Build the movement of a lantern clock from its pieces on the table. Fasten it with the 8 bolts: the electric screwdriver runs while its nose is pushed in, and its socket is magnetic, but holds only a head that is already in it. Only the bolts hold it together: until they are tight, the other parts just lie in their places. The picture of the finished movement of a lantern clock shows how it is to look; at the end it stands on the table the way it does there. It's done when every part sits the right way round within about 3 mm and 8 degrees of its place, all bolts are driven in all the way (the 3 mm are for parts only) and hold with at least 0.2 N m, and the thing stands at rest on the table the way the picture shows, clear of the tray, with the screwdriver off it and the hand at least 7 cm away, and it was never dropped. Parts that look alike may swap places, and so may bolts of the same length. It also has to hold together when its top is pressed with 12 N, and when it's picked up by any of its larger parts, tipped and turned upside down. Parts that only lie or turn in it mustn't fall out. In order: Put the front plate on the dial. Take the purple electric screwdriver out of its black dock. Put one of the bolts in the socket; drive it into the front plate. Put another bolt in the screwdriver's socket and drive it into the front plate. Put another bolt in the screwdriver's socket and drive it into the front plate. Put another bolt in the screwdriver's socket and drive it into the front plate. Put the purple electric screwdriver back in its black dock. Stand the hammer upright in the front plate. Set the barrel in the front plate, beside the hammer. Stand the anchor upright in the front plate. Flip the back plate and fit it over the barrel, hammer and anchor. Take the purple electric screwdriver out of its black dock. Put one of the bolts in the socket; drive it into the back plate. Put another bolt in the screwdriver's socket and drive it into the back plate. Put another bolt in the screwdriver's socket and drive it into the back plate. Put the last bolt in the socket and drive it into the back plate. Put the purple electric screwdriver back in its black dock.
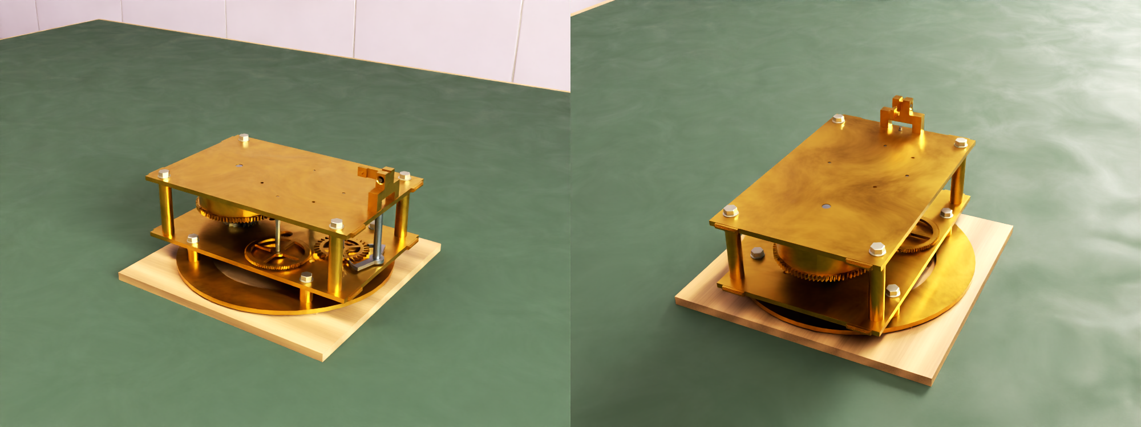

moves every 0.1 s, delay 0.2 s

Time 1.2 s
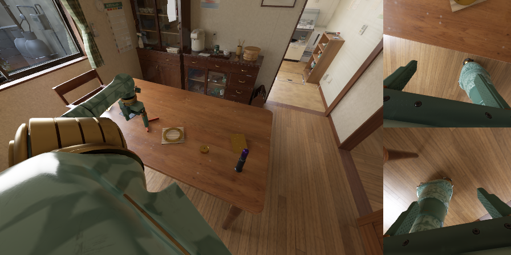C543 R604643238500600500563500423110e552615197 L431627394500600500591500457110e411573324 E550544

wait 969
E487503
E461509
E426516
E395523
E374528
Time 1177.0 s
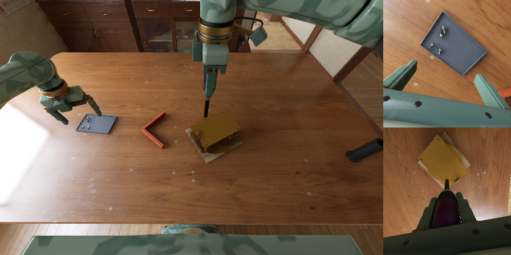C555 R511566333500600499499499400034e579520305 L396612342500600500595500532110e376553272 E500555

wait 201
R499498499500497500500 L500500499500503500500
R497498499500494500500 L499500499500508500500
R493499499500488500500 L498501500500516500500
R490499499500481500500 L497502500500524500500
R487499499500475500500 L497503500500531500500
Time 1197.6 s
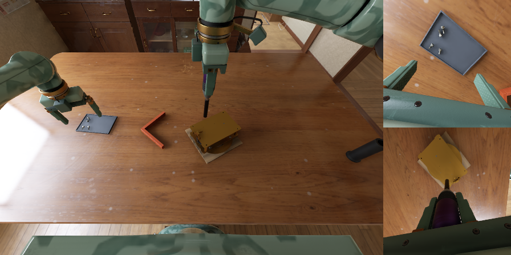C555 R510566332500600499503499400034e579519305 L395612342500600500596500528110e376553272 E500555

R486498499501472501500 L497503500500535500500
R485498499501471501500 L497504501500537500500
R485498499500471500500 L496504501500537500500
R484499500500470500500 L495503500501537500500
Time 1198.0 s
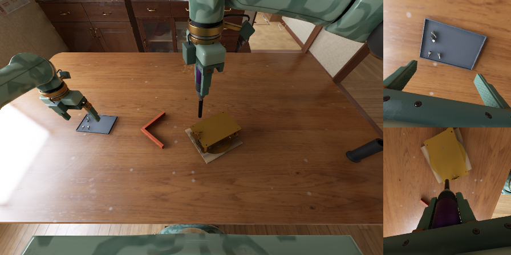C555 R505567332500600499536499407034e574517306 L394613342500600500599500485110e376554272 E500555

R484498500500469500500 L495503500501537500500
R484498499500469500500 L496504500500537500500
R485498498500469500500 L496504501500537500500
R485499499501470500500 L495504500500537500500
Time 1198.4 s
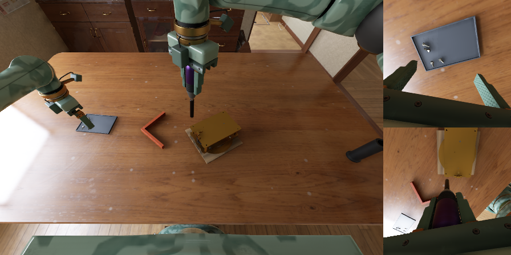C555 R499566331500600499573499432034e568515306 L392615343500600500577500436110e376556272 E500555

R485499499501471501500 L496503501500537500460
R486499498500473501500e487501500 L496503501500538500460
R488499499500475500500 L496504501501540500460
R491499499500481500500 L496504500501540500460
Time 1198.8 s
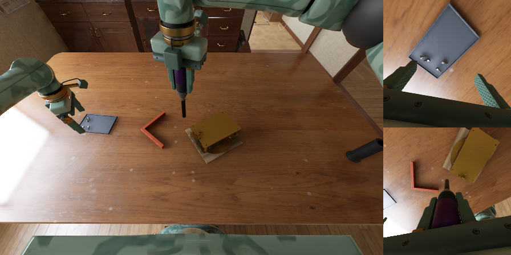C555 R492567331500600500597500475034e560514306 L390617343501600499526499403089e378558272 E500555

R494500499500489500500 L496505500500539501460
R497498500501495500500 L496504502500538500478
R499498499501498500500 L496504501501537500500
L495503499501537500500e497506499
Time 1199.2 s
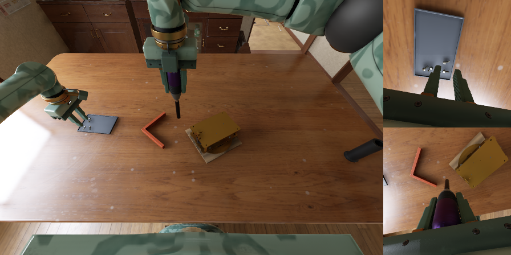C555 R488568331500600499600500498034e557515306 L388621345500600499469499405013e379561273 E500555

L495503499500537500500
L496504501500537500500
L497503502501537500500
L497503500501537500500
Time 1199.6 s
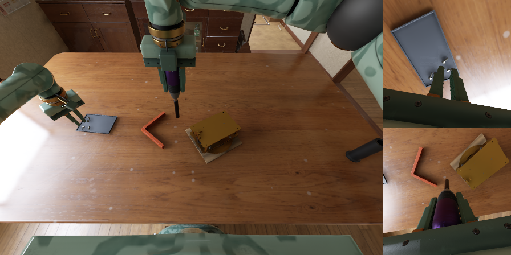C555 R488567330500600500600500499034e557514306 L387621344500600499428500430013e379561272 E500555

L496503500500537500500
L495505501500533500500
L495506501500528500500
L496505500500520500500
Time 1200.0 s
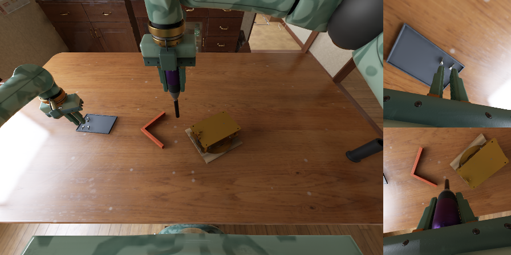C555 R488567330500600500600500499034e557514306 L385623345500600500403500477013e380563272 E500555

L496503500500511501500
L497501500501504501500
L499500500501501500500
hold
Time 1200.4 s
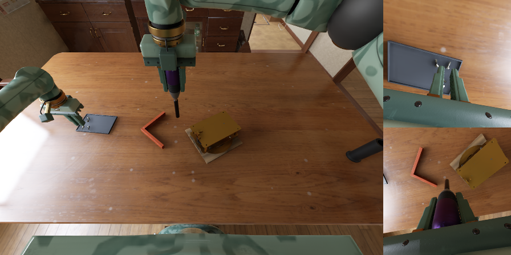C555 R488567330500600500600500499034e557514306 L383625345500600499400500508013e381564273 E500555

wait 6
L500499499
hold
hold
hold
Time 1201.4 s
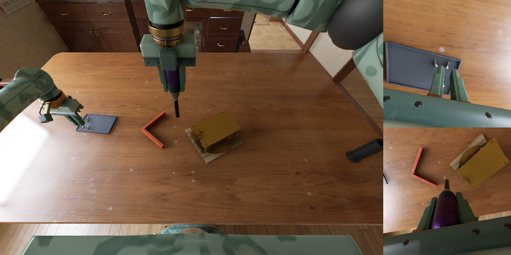C555 R488567330500600500600500499034e557514306 L383625345500600500400500509013e380564273 E500555

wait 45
L500500499500501500500
L500501498500504500500
L500504496500507500500
L499506495500509500500
L499508495500509500500
L500507496500507500500
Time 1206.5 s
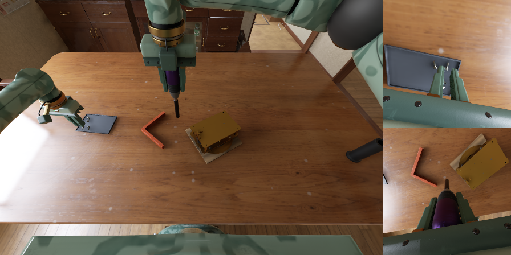C555 R488567330500600500600500499034e557514306 L383626344500600500401500514013e380565272 E500555

L501505498500504500500
L500503499
hold
hold
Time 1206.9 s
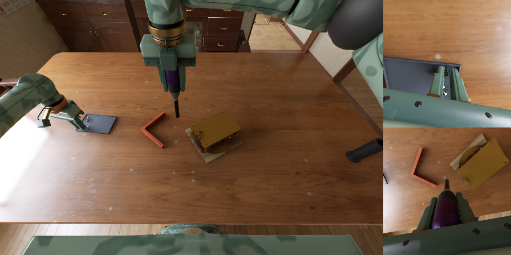C555 R488567330500600500600500499034e557514306 L383629343500600500403500524013e380566271 E500555

L501500499500500500487
hold
hold
L500499500
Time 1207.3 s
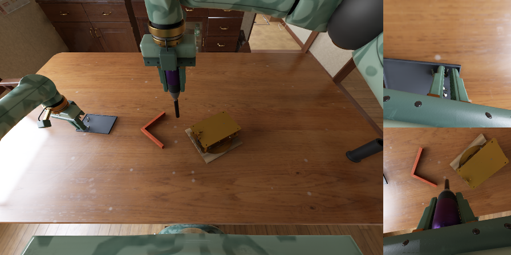C555 R488567330500600500600500499034e557514306 L383630343500600500403500524008e380566271 E500555

hold
L500498500
L501497500
L503496502
L507495504
L511495508
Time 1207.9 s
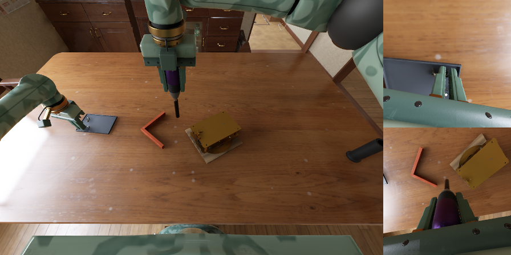C555 R488567330500600500600500499034e557514306 L383629343500600500403500524008e380566271 E500555

L516496513
L518498514
L516500513
L512501509
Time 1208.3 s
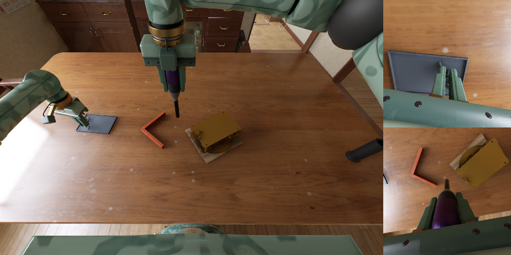C555 R488567330500600500600500499034e557514306 L388628348500600499403500524008e384567276 E500555

L508503506
L504503503
L501503501501500500514
L500501500500500500505
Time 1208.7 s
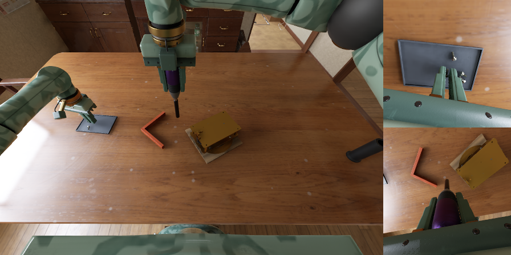C555 R488567330500600500600500499034e557514306 L393629351500600499403500524008e388568279 E500555

L500500499500500500500
hold
hold
L500498500
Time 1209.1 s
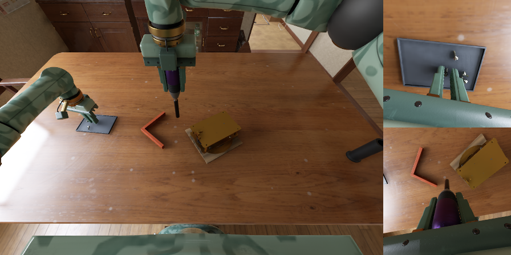C555 R488567330500600500600500499034e557514306 L393630352500600500403500524013e388568280 E500555

L500497499
L500495499
L500493499500500500496
L500492499
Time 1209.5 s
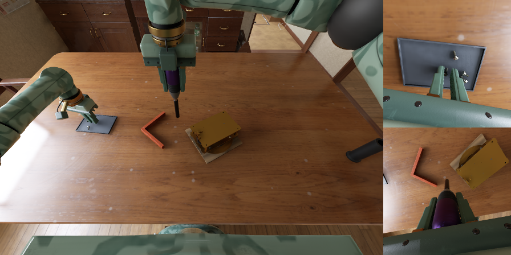C555 R488567330500600500600500499034e557514306 L393629351500600500403500524013e387567279 E500555

L500493498
L500494497
L501496497
L500498497
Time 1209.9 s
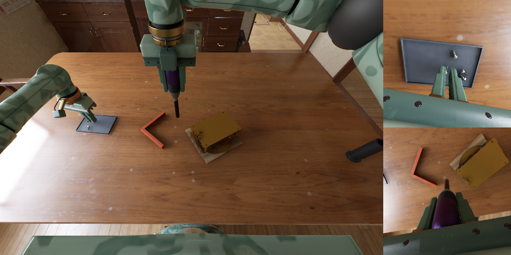C555 R488567330500600500600500499034e557514306 L393626351500600500403500524008e386566279 E500555

L500499497
L500498498
L500498498
hold
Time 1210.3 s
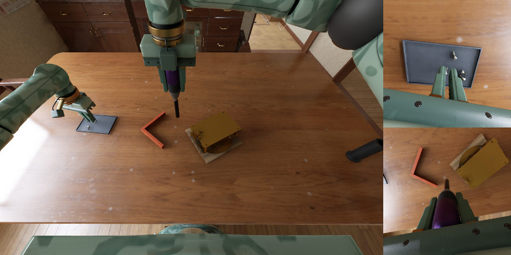C555 R488567330500600500600500499034e557514306 L393626350500600500403500524008e385566278 E500555

hold
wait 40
L500500499
L500502500500501500500
L500505500
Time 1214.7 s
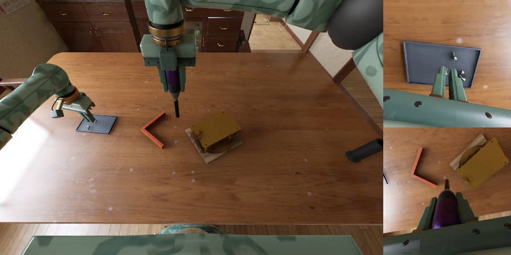C555 R488567330500600500600500499034e557514306 L393625350500600500403500524008e385566278 E500555

L500508500500502500500
L500509499
L500508499500502500500
L500507499
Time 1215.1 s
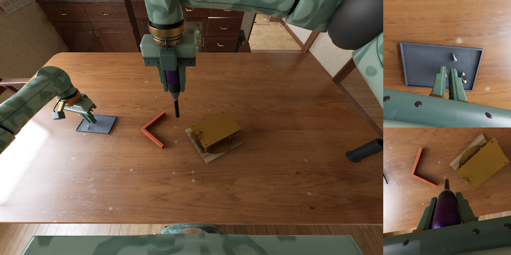C555 R488567330500600500600500499034e557514306 L393628350500600500404500526008e386567278 E500555

L500505499
hold
L500500499
L500500499500500500492
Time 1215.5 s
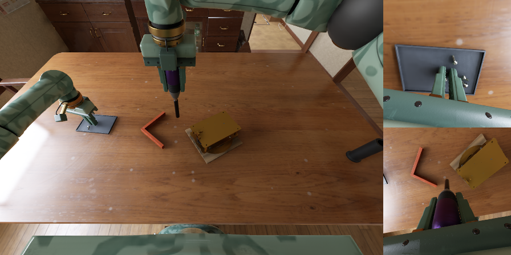C555 R488567330500600500600500499034e557514306 L393631350500600500404500528008e387568278 E500555

hold
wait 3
L501499499
L501496499
L500492499
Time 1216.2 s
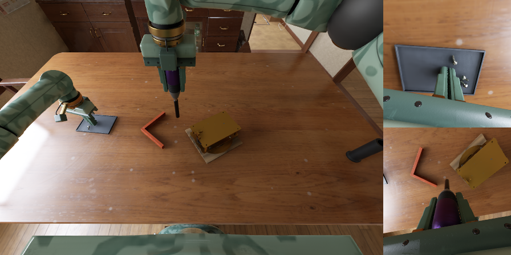C555 R488567330500600500600500499034e557514306 L392631350500600500404500527002e387568278 E500555

L500489499
L500490499
L500492500
L500495500
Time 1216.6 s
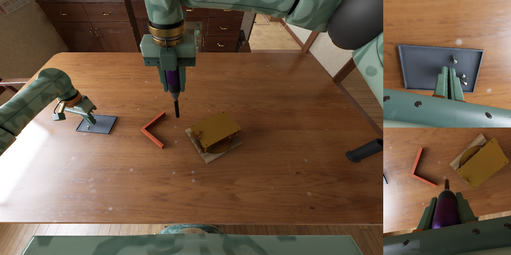C555 R488567330500600500600500499034e557514306 L393628350500600500404500528002e386567278 E500555

hold
hold
hold
hold
hold
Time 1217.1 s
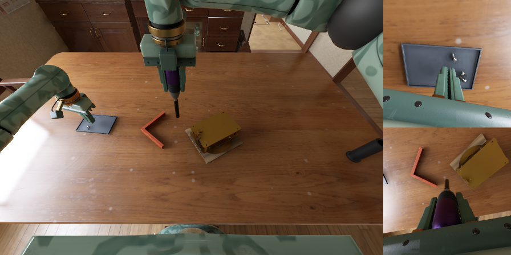C555 R488567330500600500600500499034e557514306 L393626350500600499404500528002e386567278 E500555

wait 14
L502499499501497500500
L505499499501493498500
L509498498500486496500
L515497497500479494500
L519497496500474493500
L520496495499472492500
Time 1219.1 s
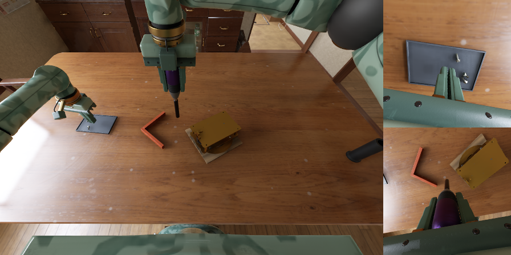C555 R488567330500600500600500499034e557514306 L395626349504600500401504513002e385567277 E500555

L521496496498470490500
L521496497497469490500
L522496497496468490500
L522496496495469490500
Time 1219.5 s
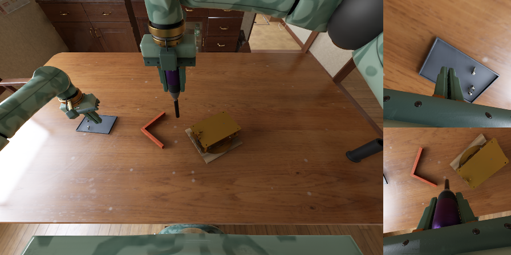C555 R488567330500600500600500499034e557514306 L404625348515599503406516471002e383567274 E500555

L522496496494469489500
L521495496493468489500
L521495495492469489500
L522496495491470488500
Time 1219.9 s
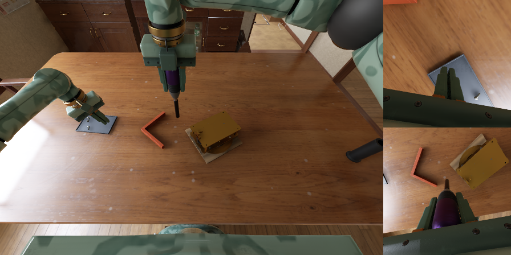C555 R488567330500600500600500499034e557514306 L412624347527596505427523435002e382568273 E500555

L522496496490471488500
L520496497490472489500
L520496496489473489500e496498496
L521496496488472488500
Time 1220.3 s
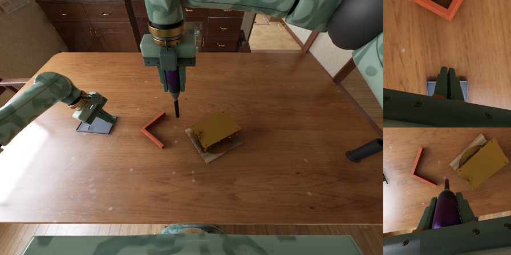C555 R488567330500600500600500499034e557514306 L421622345540592508467522408002e381568271 E500555

L521495496486472488500
L521495496485473488500
L522494496485473487500
L522495496484473487500
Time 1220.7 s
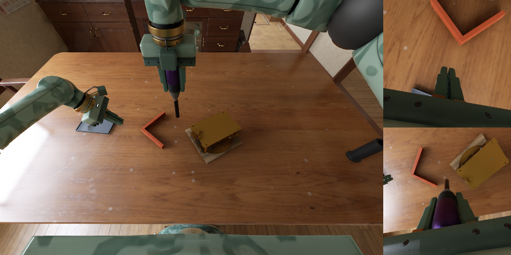C555 R488566330500600500600500499034e557514306 L429620344551586510510506401002e380567269 E500555

L521495496483474487500
L521494495482475486500
L521494495482476486500
L520495495482478487500
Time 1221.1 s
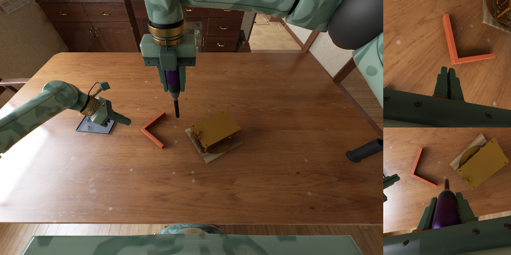C555 R488566330500600500600500499034e557514306 L439619342561578513546478414002e379568268 E500555

L520495496481479487500
L521495497480479486500
L521495496478479486500
L521494496477479486500
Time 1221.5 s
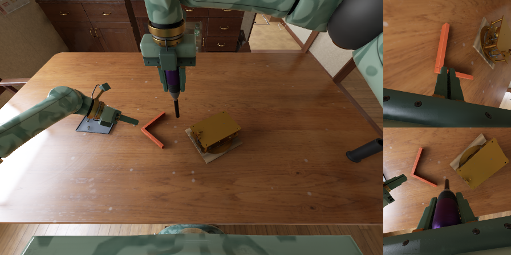C555 R488566330500600500600500499034e557514306 L447617340571569515563447443002e379569267 E500555

L521494495477480486500
L522494495477481485500
L522494495477482485500
L520494496477484486500
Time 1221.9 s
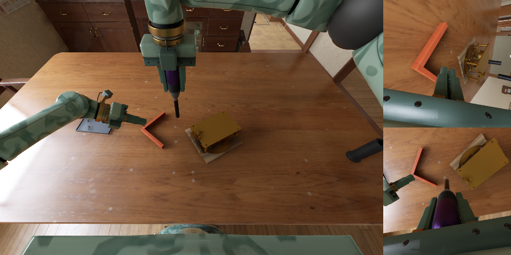C555 R488566330500600500600500499034e557514306 L456615339579559517561422485002e380571266 E500555

L520495496476485486500
L520495496475485486500
L520494495474486485500
L520494495474487485500
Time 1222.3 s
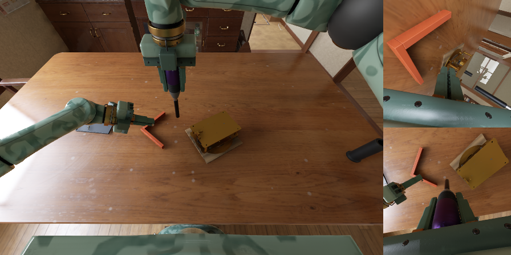C555 R488566330500600500600500499034e557514306 L465613337586548518542414528002e381573266 E500555

L521495496473487485500e505504502
L520495496473488484500
L520495496472489484500
L520496496472491485500
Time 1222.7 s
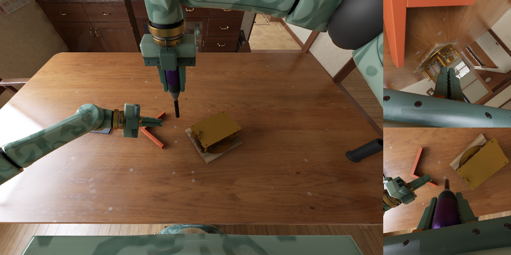C555 R488567330500600500600500499034e557514306 L474611335591536520515426566002e383575267 E500555

L520496496473492485500e511515498
L519495495474493485500e513520494
L518495495475494486500e513519494
L516495496477495487500e513518494
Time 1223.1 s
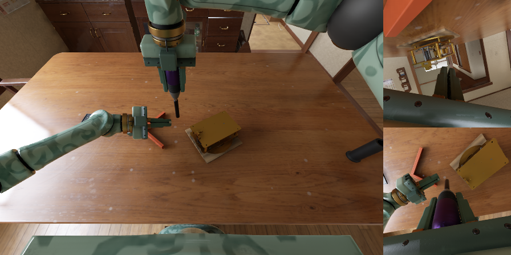C555 R488567330500600500600500499034e557514306 L483609334595522521488464593002e388582267 E500555

L512496497482497490500e511515494
L508497498489498494500
L504498499495499497500
L502499499
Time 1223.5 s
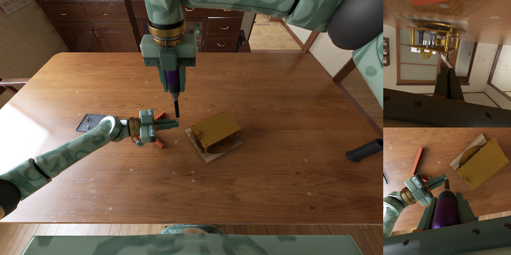C555 R488567330500600500600500499034e557514306 L489607332597512521479496598002e392587265 E500555

hold
hold
hold
hold
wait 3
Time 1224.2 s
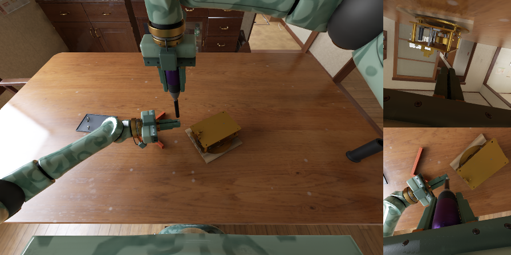C555 R488567330500600500600500499034e557514306 L490607332597511522478499598002e393588265 E500555

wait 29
R501499499
R501502500
R501505500
R501509500
R501510500
R501509500
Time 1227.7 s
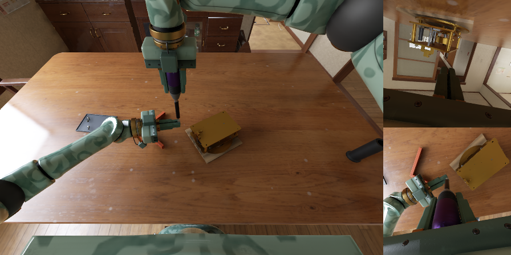C555 R488568330500600500600500499034e557515306 L490607332597511522478499598002e393588265 E500555

R501507500 L500499499
R501505499
R500504499
R500505499
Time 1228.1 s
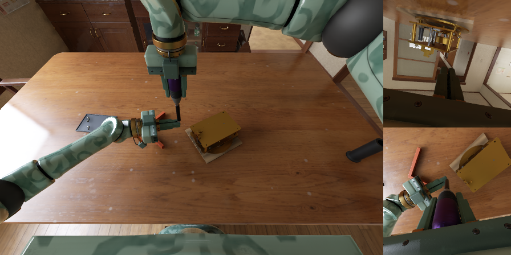C555 R489573331500600500600500499034e558517307 L490607332597512522478499598002e393588265 E500555

R500506499
R500505499
R500504500 L500496500500500499500
R500504500 L500497500
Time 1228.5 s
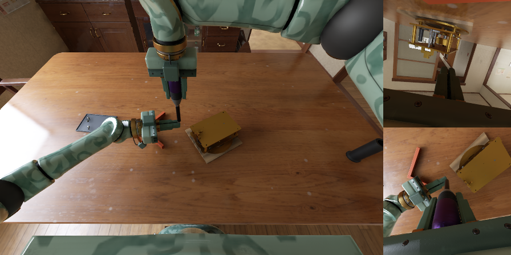C555 R489574331500600500600500499034e558518307 L489608332597512522478499598002e393587265 E500555

hold
R501503499
hold
R501502500
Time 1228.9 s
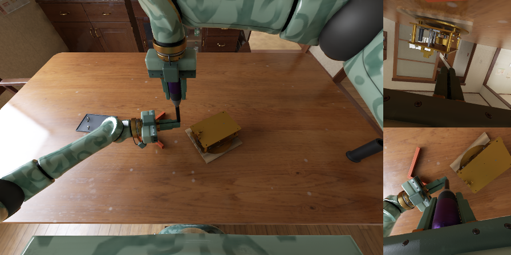C555 R489575331500600500600500499034e558519307 L490607332597512521479499598003e393587265 E500555

R500500500
R500499499500500500500
R500498499
R500498499
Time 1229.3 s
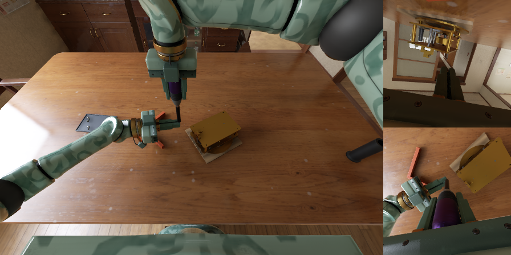C555 R489574331500600500600500499034e558518307 L490607332597512521479499598002e393587265 E500555

hold
hold
R500499498
hold
R500499499
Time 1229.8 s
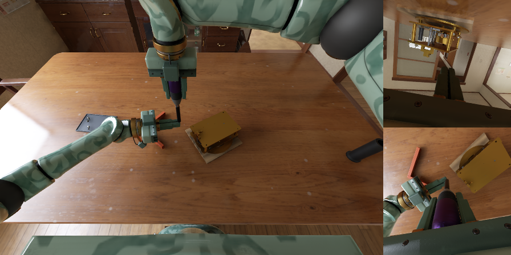C555 R489574331500600500600500499034e558518307 L490607332597511522478499598002e393587265 E500555

hold
hold
hold
hold
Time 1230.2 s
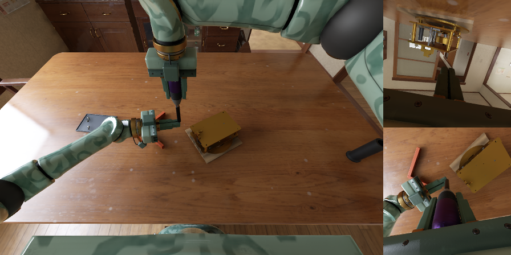C555 R489574331500600500600500499034e558518307 L490607332597511522478499598002e393587265 E500555

hold
hold
hold
hold
